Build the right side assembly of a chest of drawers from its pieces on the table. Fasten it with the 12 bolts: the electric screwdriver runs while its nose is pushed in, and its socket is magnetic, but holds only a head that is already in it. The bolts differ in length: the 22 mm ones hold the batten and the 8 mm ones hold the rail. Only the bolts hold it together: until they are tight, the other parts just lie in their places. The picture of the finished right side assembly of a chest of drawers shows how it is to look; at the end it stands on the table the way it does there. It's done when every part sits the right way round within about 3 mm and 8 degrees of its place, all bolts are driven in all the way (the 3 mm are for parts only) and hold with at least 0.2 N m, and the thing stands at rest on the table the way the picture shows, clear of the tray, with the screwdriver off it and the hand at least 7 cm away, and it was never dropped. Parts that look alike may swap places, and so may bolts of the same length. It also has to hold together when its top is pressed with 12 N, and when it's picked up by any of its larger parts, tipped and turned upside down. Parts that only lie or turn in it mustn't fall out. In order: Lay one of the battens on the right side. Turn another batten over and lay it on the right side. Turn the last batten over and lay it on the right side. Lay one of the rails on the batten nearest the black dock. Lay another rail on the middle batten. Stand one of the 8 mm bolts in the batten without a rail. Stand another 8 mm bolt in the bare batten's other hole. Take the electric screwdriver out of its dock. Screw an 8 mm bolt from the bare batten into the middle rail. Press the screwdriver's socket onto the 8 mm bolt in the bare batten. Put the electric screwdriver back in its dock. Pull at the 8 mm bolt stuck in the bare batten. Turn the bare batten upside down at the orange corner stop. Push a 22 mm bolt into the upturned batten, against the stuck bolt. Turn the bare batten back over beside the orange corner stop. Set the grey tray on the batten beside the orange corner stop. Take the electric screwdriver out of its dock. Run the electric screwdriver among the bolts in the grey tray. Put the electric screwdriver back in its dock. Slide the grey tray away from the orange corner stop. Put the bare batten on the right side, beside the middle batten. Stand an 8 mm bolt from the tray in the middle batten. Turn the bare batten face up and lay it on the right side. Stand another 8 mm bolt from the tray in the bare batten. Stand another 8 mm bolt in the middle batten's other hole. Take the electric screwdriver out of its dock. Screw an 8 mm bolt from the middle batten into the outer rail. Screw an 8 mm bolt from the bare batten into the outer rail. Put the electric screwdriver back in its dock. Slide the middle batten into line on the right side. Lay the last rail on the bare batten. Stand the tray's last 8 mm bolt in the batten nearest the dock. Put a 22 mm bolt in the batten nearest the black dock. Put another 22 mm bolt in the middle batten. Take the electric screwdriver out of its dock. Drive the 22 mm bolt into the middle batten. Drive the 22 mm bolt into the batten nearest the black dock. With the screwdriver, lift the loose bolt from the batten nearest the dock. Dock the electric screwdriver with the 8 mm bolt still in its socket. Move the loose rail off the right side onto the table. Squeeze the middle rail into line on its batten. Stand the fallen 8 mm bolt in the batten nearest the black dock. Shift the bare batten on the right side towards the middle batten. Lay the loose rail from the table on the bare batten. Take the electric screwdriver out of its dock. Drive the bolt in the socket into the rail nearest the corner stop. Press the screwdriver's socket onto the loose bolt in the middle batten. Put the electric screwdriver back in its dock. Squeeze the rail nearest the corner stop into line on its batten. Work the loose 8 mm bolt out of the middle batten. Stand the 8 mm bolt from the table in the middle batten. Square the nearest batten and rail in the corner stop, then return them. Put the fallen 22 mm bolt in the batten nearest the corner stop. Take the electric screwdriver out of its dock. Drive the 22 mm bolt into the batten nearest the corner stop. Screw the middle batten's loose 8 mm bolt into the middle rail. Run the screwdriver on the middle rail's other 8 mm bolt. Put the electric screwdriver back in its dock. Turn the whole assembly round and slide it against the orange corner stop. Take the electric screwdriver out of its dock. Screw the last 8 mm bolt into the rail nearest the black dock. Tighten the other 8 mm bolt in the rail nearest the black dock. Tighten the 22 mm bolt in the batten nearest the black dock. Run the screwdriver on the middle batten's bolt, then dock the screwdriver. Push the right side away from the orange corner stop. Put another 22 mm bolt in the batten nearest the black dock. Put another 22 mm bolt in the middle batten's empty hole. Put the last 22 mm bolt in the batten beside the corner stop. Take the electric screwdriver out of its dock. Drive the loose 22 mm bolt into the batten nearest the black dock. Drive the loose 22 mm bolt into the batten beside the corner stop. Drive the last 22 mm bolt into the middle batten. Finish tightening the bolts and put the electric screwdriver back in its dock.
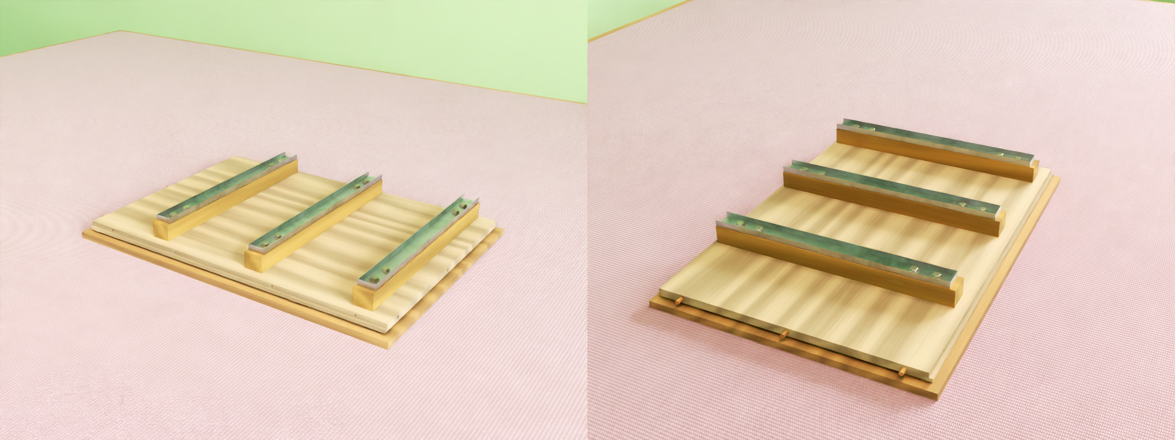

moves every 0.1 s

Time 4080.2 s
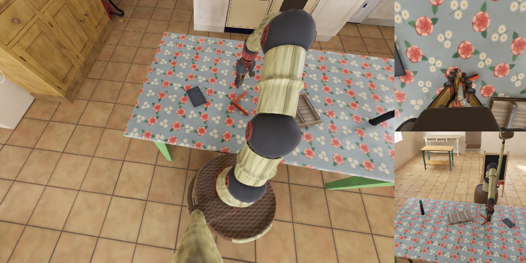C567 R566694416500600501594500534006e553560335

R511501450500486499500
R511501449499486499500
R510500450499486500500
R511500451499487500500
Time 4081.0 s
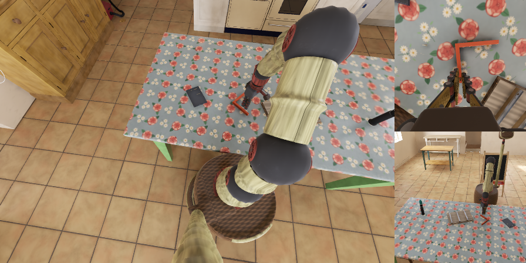C566 R574698382500600502577499563006e556549316

R502513490
R501512496500499500500
R500508499
R499505499
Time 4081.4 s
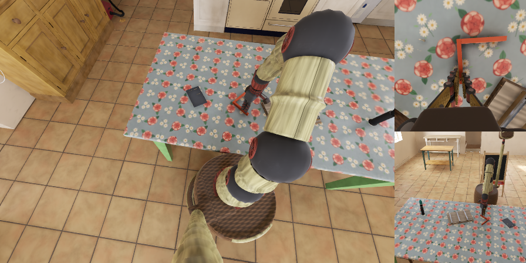C566 R575704380500600501576499565006e557551318

R499501499
R499500499
hold
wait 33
R500500498
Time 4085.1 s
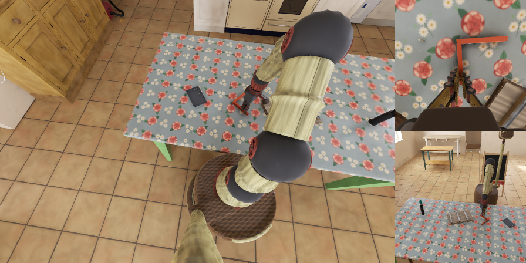C566 R575705380500600501576499565006e557552319

R500501498
R499502499
R499502500
hold
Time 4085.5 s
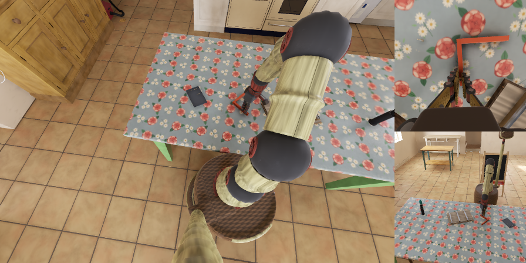C566 R575706380500600501576499565006e558552319

R499500499
hold
R499499499500500500514
R499498499500500500506
